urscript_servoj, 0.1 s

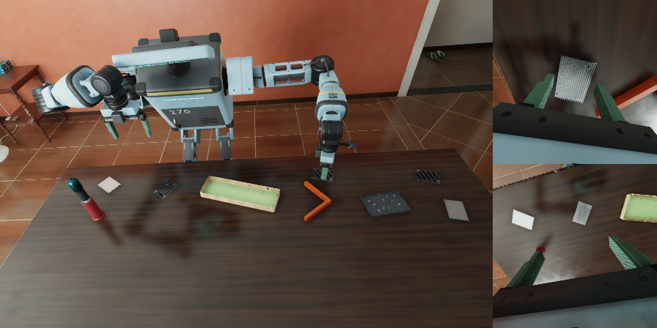R joints 145 34 -79 107 -64 106 -102, 429 -135 303, -1 0 -100, 0 100 0, 110. L joints 55 96 -38 101 -87 74 81, 391 574 34, 0 -1 -100, 96 -27 1, 68. Torso joints 325. Base. Camera 1214 325 887, -72 -6 -69, -1 100 -8
servoj([2.5266, 0.6010, -1.3753, 1.8733, -1.1206, 1.8553, -1.7734]) # right
rq_move(0) # right
servoj([0.9615, 1.6790, -0.6547, 1.7630, -1.5141, 1.2913, 1.4211]) # left
rq_move(97) # left
set_torso([0.325])
set_base([0.000, 0.000, 0.0000])

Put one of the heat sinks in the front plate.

servoj([0.9511, 1.6707, -0.6604, 1.7837, -1.5369, 1.2821, 1.4487]) # left
